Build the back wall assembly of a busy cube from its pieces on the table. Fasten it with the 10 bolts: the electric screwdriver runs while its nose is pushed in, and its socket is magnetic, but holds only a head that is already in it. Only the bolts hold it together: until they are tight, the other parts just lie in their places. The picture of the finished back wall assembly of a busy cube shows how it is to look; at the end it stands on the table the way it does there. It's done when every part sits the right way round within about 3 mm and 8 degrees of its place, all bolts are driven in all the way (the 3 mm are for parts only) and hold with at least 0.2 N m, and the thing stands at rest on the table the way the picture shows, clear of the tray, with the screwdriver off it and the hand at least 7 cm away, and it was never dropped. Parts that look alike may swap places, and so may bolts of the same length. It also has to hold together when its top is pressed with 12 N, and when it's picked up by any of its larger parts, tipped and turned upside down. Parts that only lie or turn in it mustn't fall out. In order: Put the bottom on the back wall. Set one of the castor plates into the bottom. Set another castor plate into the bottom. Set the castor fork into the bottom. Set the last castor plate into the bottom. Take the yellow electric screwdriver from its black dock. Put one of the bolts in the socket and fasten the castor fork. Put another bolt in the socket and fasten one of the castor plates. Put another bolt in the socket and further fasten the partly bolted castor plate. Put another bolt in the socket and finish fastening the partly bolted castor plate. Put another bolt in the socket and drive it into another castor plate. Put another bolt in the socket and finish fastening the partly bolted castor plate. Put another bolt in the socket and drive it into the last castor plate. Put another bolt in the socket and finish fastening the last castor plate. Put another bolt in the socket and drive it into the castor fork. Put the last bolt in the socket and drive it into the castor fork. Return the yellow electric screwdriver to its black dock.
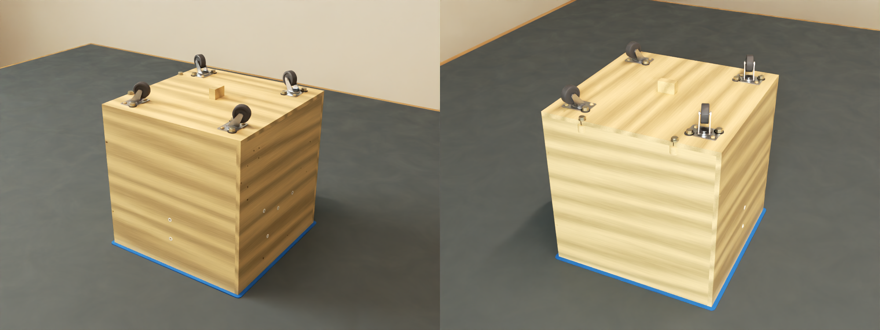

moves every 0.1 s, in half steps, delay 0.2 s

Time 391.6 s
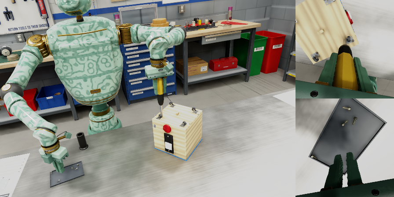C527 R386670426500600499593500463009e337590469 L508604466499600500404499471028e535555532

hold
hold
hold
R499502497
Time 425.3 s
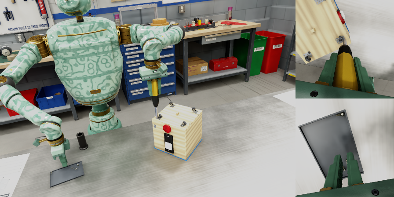C527 R389671433501600500470500595010e334579465 L502604463499600499404499471028e532552528

R517518507500518500500
R517522507500518500500
R513522506500516500500
R510518503
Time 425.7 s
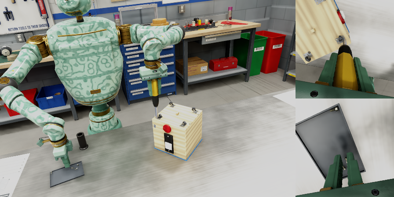C527 R391673434501600500480500598010e337581465 L502604463499600499404499471028e532552528

R506516502
R502512501
R500508500
R500504500
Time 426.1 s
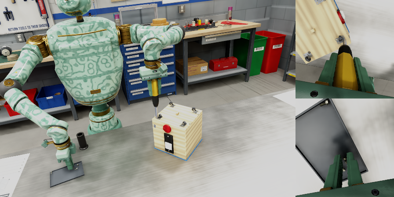C527 R393678435501600500487500599010e340584466 L502604463499600499404499471028e532552528

hold
hold
R500500500500502500497
hold
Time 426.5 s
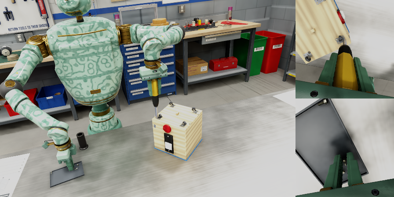C527 R393679435502600500487500599010e341585466 L502604463499600499404499471028e532552528

hold
hold
R500500500500500500497
hold
hold
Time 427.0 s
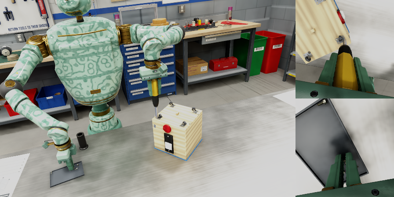C527 R393679435502600500488500599006e341585466 L502604463499600499404499471028e532552528

R499498497499496502500
R499498497499494502507
R498498499500484500500
R496500501500472500500
